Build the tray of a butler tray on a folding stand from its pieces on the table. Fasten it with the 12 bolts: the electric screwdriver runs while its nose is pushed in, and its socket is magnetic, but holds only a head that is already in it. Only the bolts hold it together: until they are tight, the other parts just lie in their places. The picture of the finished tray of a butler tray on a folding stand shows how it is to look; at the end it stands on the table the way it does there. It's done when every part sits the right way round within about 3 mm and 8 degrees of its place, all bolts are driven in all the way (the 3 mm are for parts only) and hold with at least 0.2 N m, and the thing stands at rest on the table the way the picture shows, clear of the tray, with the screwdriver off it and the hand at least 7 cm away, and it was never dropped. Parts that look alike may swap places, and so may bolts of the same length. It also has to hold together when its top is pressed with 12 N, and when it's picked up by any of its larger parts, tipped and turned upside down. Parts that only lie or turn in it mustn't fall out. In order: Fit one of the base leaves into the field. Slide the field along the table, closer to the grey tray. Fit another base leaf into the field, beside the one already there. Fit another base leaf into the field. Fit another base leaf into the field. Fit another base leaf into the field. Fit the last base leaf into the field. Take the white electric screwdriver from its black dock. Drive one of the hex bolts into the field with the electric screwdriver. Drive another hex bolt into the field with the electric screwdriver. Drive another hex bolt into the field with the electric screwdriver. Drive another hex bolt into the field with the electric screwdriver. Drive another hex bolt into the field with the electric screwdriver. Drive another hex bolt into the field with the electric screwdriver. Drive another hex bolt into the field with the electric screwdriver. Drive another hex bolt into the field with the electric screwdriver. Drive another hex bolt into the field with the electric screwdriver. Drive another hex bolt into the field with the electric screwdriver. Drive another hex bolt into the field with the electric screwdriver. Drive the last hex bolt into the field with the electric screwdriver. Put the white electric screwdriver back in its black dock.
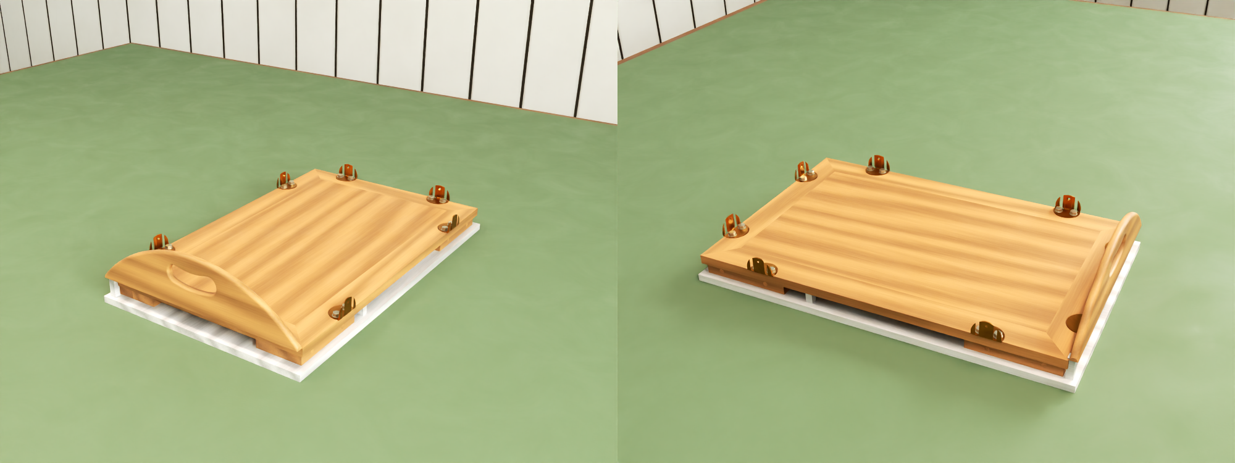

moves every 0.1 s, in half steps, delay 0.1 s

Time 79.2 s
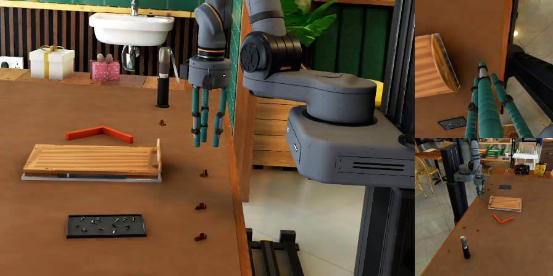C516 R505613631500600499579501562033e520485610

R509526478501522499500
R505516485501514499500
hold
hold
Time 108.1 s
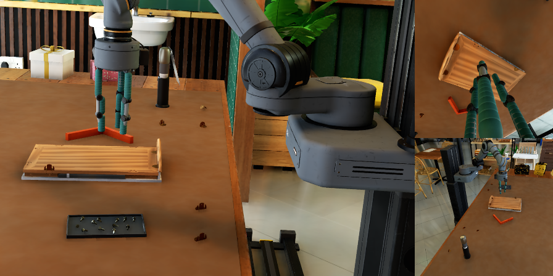C516 R453602617499600500479500402044e496501586

R586506551500520497500
R575506545500518497500
R561506536500516497500
R544504524501512499500
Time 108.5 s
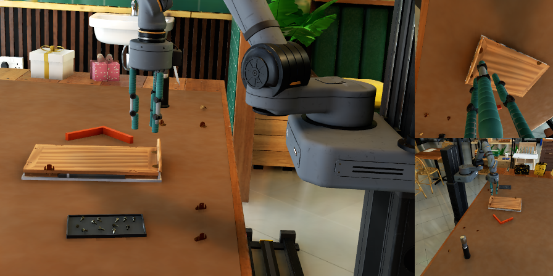C516 R471603628499600500465499407044e505497591

R528502515501506499500
R512500508
hold
hold
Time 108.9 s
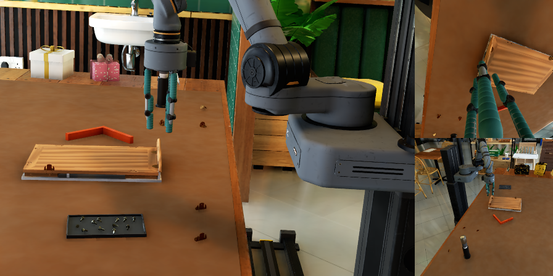C516 R478604632499600500459500409044e508497593

hold
hold
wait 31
R500502500
R500508500
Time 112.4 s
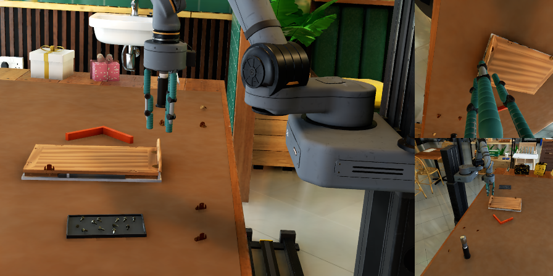C516 R478604632500600500459500409044e508497593

R500514500
R503524500
R503532500500502500500
R500538500e493522507
